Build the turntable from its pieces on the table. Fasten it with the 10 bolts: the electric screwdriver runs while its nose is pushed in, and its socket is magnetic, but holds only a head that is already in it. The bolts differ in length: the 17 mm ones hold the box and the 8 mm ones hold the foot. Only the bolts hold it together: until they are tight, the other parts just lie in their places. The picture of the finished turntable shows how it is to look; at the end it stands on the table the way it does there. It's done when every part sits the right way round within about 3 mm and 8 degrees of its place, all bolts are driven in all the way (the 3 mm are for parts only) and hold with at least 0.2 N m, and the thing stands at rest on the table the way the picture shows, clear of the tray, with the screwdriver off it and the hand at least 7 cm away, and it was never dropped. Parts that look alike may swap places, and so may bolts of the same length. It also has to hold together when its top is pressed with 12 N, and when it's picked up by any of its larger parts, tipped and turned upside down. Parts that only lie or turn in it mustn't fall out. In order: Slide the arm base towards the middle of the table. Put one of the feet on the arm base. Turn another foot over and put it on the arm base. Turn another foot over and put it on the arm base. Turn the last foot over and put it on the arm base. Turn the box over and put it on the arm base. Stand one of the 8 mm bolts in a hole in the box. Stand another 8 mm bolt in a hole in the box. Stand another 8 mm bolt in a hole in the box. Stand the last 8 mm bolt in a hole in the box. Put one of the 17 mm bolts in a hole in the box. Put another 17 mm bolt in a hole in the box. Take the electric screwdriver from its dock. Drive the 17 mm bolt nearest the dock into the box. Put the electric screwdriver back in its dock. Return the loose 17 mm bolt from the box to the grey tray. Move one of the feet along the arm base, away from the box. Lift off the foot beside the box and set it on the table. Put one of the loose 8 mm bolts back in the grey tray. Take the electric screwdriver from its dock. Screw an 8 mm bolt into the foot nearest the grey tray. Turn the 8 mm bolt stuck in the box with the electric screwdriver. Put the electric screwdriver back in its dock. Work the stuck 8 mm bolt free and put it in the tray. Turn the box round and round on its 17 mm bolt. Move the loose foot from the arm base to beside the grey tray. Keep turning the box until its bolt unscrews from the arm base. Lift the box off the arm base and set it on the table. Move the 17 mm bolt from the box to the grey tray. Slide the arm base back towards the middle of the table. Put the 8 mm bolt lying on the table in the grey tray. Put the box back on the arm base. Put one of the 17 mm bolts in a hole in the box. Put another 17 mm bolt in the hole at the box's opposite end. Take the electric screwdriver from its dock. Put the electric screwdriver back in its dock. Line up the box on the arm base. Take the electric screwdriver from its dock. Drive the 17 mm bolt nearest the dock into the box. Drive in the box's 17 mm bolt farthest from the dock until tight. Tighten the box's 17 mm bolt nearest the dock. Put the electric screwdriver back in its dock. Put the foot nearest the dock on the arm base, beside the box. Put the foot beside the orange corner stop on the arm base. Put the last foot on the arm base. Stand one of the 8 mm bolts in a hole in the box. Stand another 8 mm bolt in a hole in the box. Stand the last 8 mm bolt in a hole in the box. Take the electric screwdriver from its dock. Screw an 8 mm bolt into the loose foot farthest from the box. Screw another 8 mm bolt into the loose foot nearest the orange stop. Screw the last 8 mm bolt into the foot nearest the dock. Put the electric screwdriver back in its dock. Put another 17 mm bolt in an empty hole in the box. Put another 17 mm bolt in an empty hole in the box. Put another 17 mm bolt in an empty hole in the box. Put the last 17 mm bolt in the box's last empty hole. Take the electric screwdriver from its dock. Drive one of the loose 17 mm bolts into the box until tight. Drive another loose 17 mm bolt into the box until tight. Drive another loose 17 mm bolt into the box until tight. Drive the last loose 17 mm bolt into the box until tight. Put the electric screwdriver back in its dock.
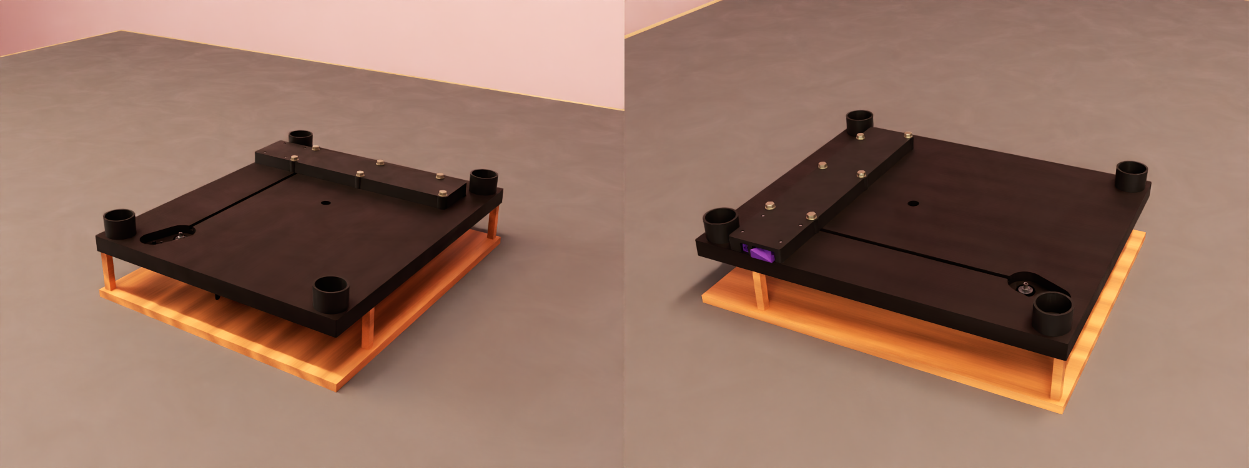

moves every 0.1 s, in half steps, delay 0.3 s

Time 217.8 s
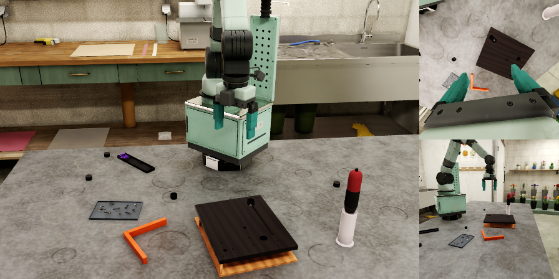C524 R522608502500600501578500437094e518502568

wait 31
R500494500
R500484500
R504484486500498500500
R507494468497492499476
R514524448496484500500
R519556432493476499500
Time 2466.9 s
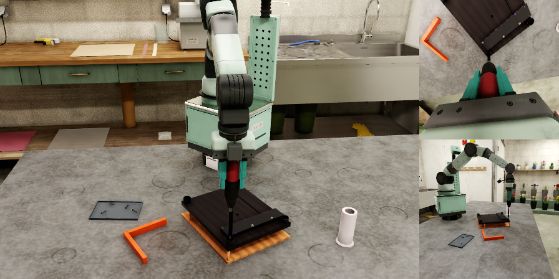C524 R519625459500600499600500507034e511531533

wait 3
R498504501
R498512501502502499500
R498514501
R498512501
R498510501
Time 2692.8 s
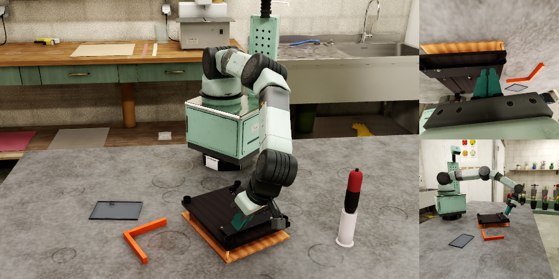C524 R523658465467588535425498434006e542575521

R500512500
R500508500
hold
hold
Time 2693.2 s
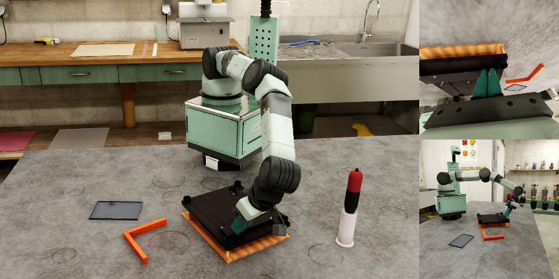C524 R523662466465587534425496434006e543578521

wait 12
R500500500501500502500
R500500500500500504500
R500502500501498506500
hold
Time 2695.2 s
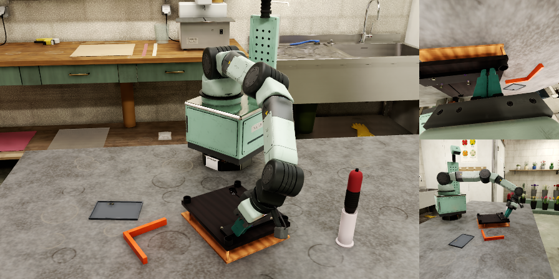C524 R524662466462586535426494433006e544580521

hold
hold
hold
hold
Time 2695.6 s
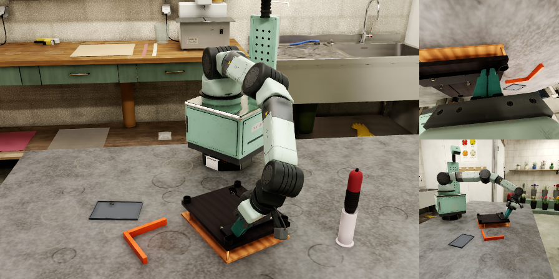C524 R523663466462586535426494433006e544580521

hold
hold
hold
hold
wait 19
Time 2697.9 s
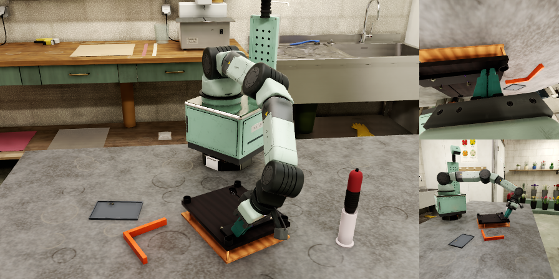C524 R523663466462586535426494433006e544580521

hold
hold
hold
hold
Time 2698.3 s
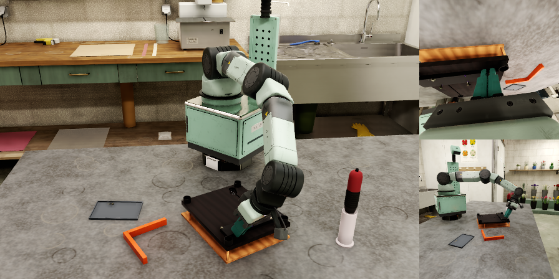C524 R523663466462586535426494433006e544580521

hold
hold
hold
hold
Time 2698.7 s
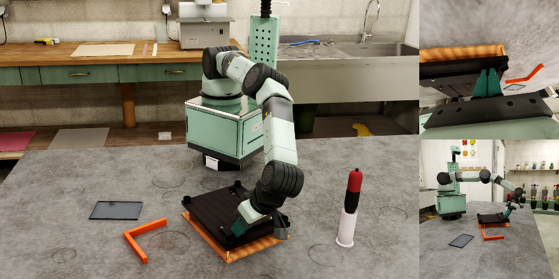C524 R523663466462586535426494433006e544580521

hold
hold
hold
hold
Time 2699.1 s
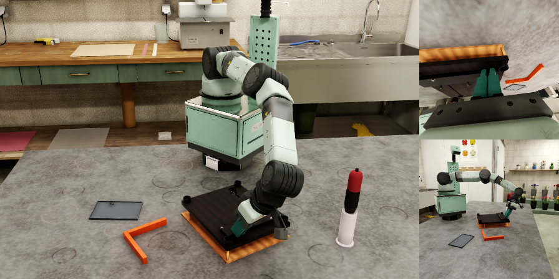C524 R523663466462586535426494433006e544580521

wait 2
R500504500
R500506500
R500506500
R500504500
R500504500
hold
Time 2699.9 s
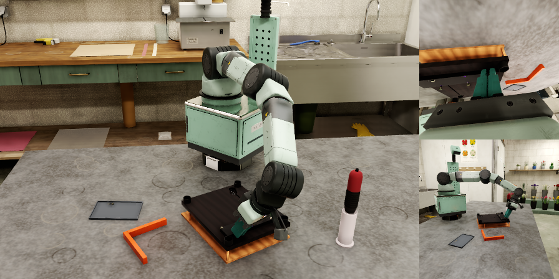C524 R523664466462586535426494433006e544581521

hold
R500500500500500500514
R500500500500500500505
hold
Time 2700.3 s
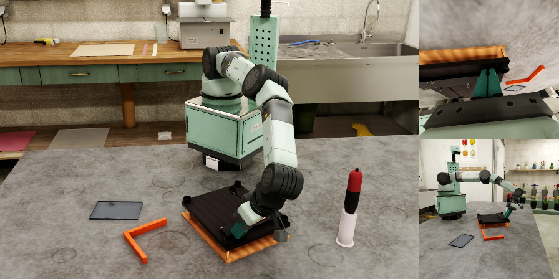C524 R523664466462586535426494433006e544581521

hold
hold
hold
R500498500
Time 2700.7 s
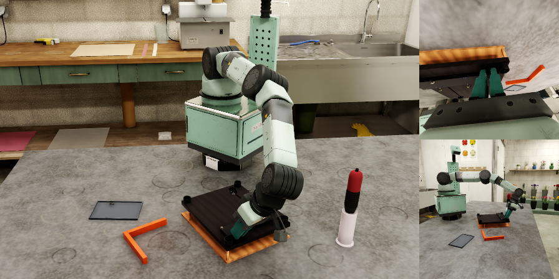C524 R523664466462586535426494433011e544581521

R500494500
R500488500
R500482500
R500480500
R500478500
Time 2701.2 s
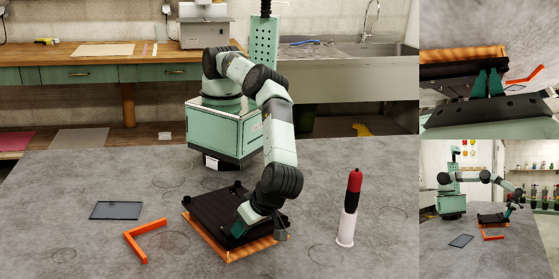C524 R523663466462586535426494433011e544580521

R491474505501500497500
R475468512502498495500
R449478528503496489521
R426498544504494482500
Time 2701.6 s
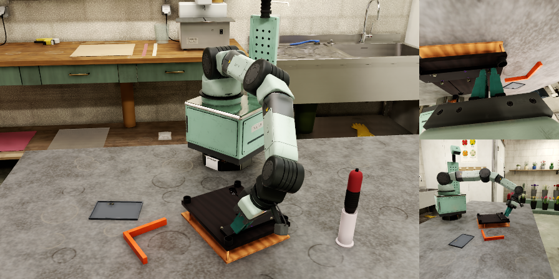C524 R522658466463586535426495433011e544576521

R411512554505490476500e464432504
R410516555503488473500
R410516555499486470500
R408514556498484469500
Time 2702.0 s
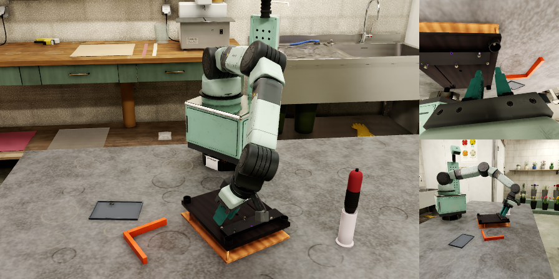C524 R509657474471589535429505430032e539562522

R408514556496482468500
R409514554493482467500
R407514555490482469500
R406514557488482470500
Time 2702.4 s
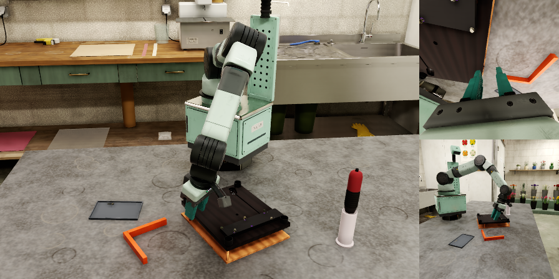C524 R490660486488594532440519422032e523551523

R410514555485480474500
R409514554482480476500
R410514553479480480500
R410514555479482482500
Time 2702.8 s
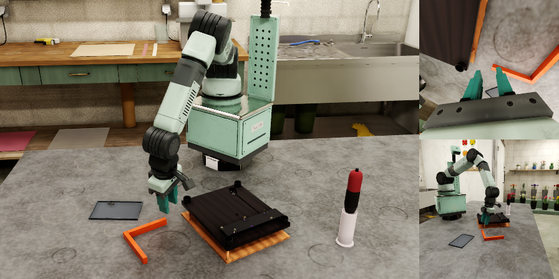C524 R471663497505597523456523413032e499544527

R410514555478482485500
R406514557479482487500
R411516554481484490500
R413518554483488494500
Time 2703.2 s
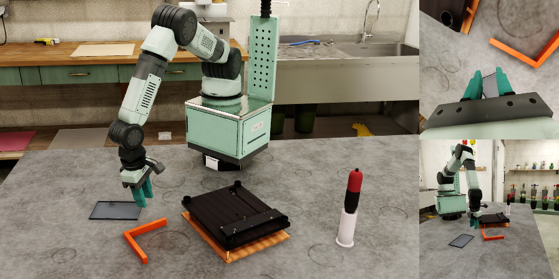C524 R453666508516598509471514405032e475542538

R430524542486490496500
R452530529490494499500
R474528515
R490514506497500499500
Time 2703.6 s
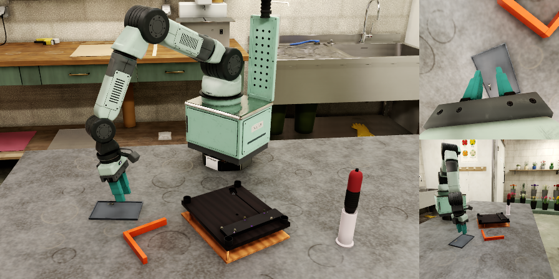C524 R434671519521598498481502402032e457545550

hold
R500500500500500500500
hold
hold
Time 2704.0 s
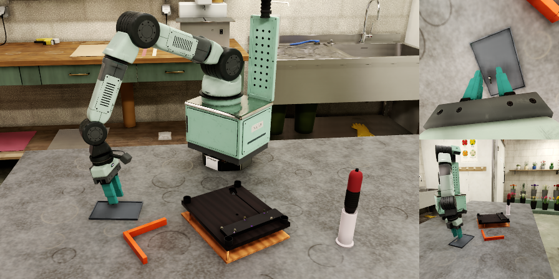C524 R432674521521598496482500402032e453548552

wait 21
R498504501500500500479
R497512502500502500500
R494520501500504500500
R494522501500504500500
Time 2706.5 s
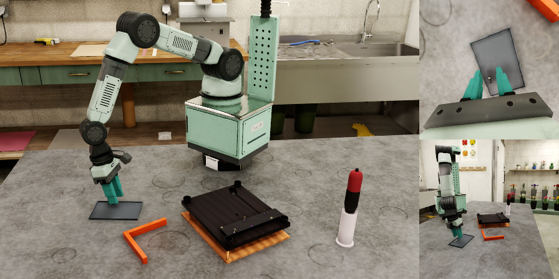C524 R432674521521598496482500402028e453548552

R496518500
R500512500
R501508502
R501504502
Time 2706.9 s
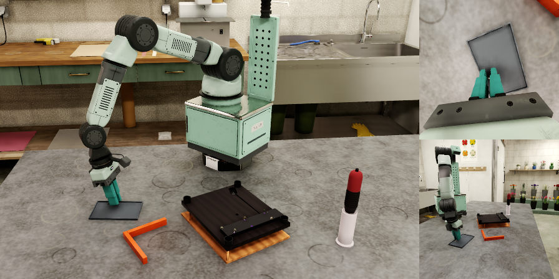C524 R431678521521598496480500402011e451551552

R501504502500500500489
hold
hold
hold
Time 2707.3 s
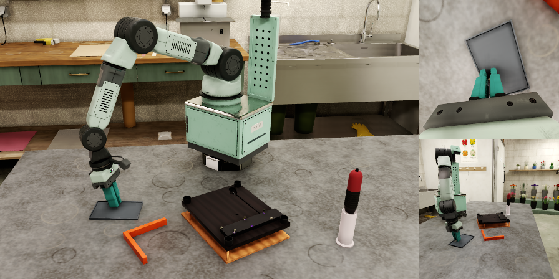C524 R431678521521598496480500402011e451552552

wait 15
R500502500
R500490496500494500500
R497476490500486500500
R496488489500484500500
R497514495500488500500
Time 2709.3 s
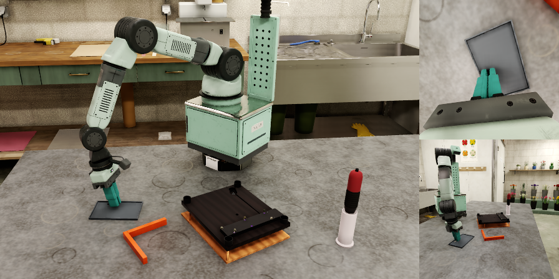C524 R431678521521598496481500402006e451551552

R500520500
hold
R499500498
hold
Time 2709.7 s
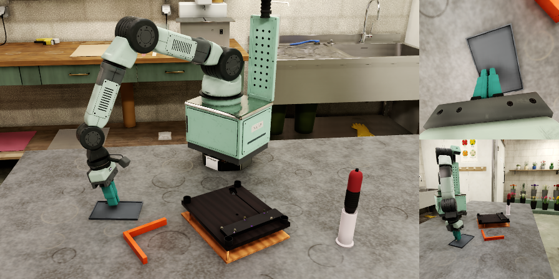C524 R431678519522598498489500401006e451553551

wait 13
R500500500500500500514
R500500500500500500506
hold
hold
hold
